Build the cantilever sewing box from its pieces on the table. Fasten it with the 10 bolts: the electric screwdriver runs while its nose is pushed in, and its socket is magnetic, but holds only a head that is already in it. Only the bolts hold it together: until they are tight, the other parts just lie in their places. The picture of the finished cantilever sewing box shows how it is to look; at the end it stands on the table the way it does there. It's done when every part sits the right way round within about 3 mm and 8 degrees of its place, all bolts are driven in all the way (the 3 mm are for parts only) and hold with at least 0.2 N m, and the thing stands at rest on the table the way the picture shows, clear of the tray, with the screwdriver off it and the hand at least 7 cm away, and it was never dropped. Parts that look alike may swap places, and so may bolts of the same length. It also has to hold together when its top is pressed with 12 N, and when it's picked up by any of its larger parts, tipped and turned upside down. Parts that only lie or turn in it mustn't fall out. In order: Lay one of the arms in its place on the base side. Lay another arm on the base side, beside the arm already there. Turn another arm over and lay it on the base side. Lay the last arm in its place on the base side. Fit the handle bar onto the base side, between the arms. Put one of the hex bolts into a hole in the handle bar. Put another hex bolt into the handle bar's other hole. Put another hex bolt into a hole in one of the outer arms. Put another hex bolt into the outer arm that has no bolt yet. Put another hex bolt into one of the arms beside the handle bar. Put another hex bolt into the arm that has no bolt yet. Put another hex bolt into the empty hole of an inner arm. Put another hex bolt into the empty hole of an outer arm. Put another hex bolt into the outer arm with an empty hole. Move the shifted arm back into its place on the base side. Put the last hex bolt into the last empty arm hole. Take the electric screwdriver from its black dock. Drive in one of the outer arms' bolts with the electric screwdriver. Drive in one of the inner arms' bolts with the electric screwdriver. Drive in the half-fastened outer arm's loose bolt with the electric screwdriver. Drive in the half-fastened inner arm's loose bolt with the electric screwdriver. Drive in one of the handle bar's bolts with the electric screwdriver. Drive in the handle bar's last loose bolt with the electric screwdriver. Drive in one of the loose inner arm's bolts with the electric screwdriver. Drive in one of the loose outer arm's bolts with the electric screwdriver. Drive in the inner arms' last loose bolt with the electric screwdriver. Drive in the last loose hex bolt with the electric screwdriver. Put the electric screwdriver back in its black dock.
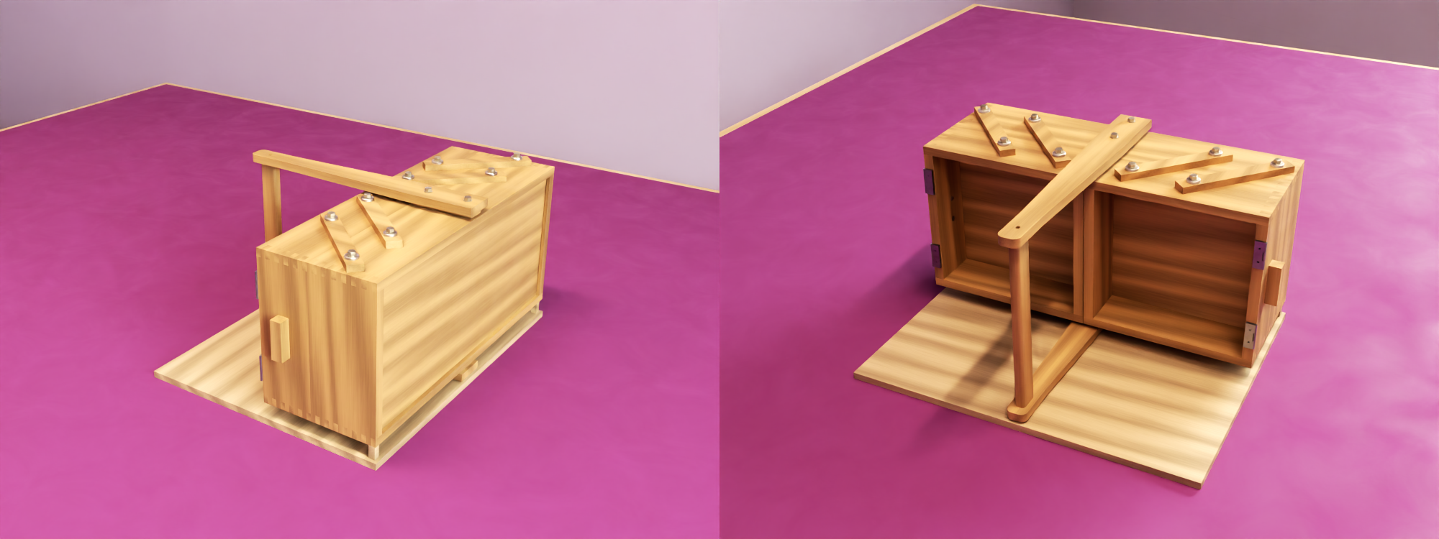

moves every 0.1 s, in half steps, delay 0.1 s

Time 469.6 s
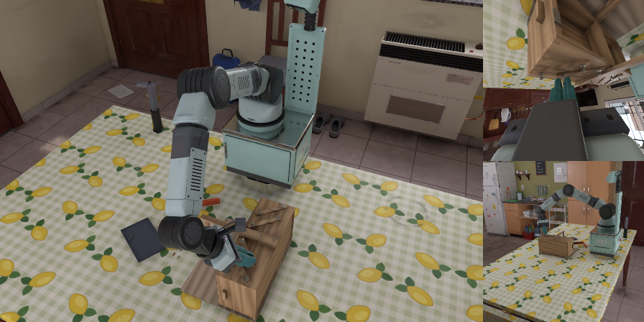C540 R498699395561575523465500594007e473611449

R479494492
R487496495
R493498499
R497500499
hold
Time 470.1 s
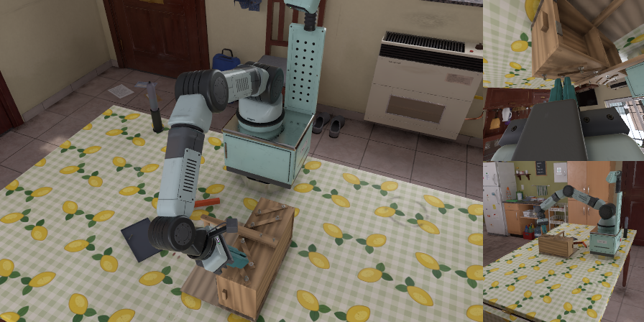C540 R493698393561575523465500594007e471613449

hold
hold
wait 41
R504502503
R511504504
R519506507
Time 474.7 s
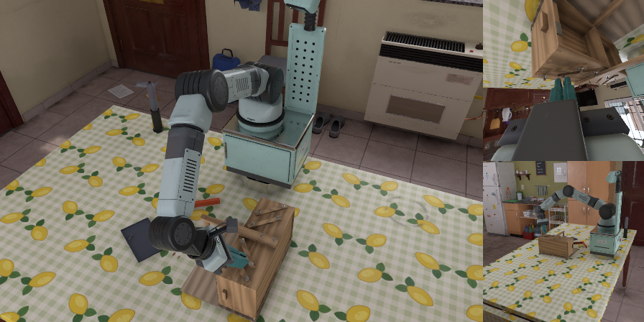C540 R494698394561575523465500594007e471613449

R526508508
R521510508
R513510505
R507508501
hold
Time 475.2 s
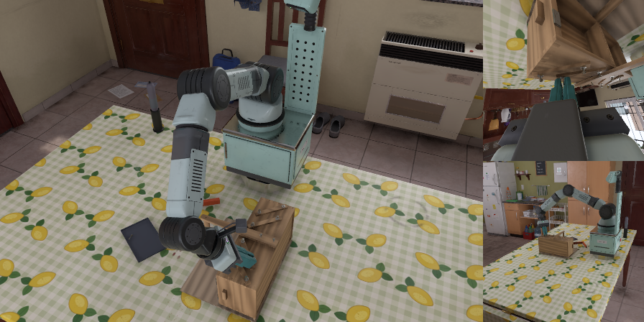C540 R499701395561575523465500594007e473611449

R500504500
hold
hold
R502500499
R503502501
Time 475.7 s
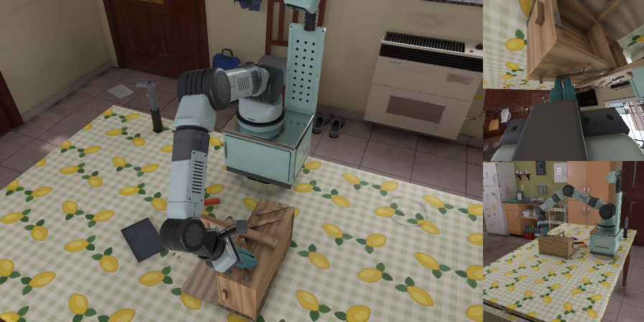C540 R499701395561575523465500594007e473612449

R501502502
R499502503
R500504500
R499504498
hold
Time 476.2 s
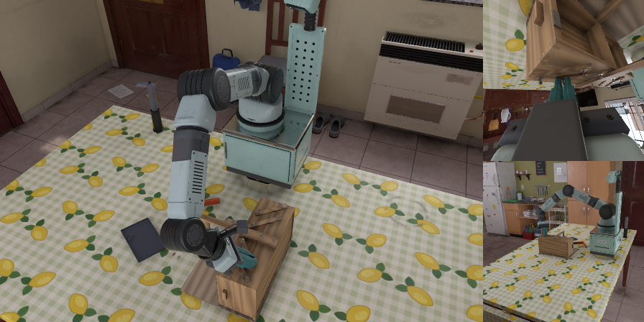C540 R499702395561575523465500594007e473612449

hold
hold
hold
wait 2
R500498500
R500496500
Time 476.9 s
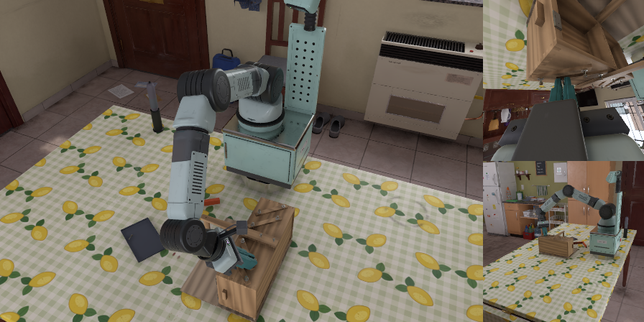C540 R499702395561575523465500594007e473612449

R502494499
R501496502
hold
R500500500
hold
